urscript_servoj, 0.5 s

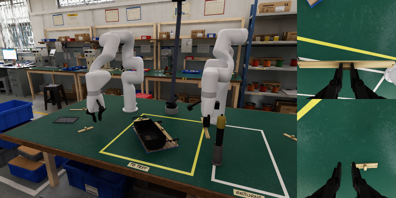R joints 5 -2 -10 147 0 36 -64, 438 -361 82, 0 1 -100, 86 -51 -1, 24. L joints 13 -27 -3 164 -2 45 114, 328 284 106, -4 0 -100, -97 -23 4, 17. Camera 1280 342 530, -88 -37 -30, -38 92 -2
servoj([0.0893, -0.0383, -0.1766, 2.5583, -0.0003, 0.6241, -1.1169]) # right
rq_move(186) # right
servoj([0.2187, -0.4661, -0.0594, 2.8570, -0.0272, 0.7881, 1.9926]) # left
rq_move(207) # left

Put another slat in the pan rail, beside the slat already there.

servoj([0.0040, 0.1123, -0.2468, 2.4289, 0.0544, 0.6003, -1.3861]) # right
servoj([0.3512, -0.2932, 0.1874, 2.7199, 0.1530, 0.7398, 2.5849]) # left
rq_move(255) # left
